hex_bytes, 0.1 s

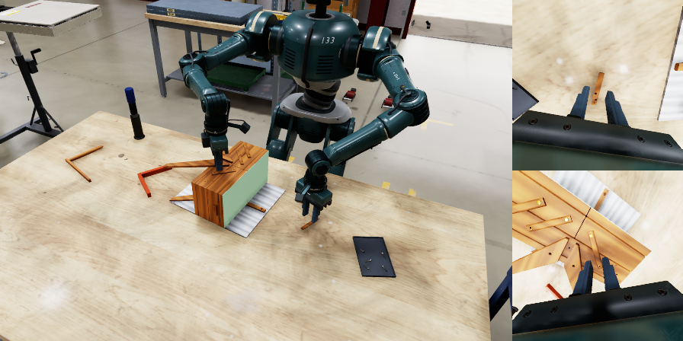R -110 669 897, 0 100 0, 25 0 -97, 18. L 182 812 819, 0 100 0, -64 0 77, 30. Base. Camera 860, 1 61 79, 100 -1 0

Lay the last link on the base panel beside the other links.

7FD7FF7ED800800800D4F800800800800800800BA4800800800
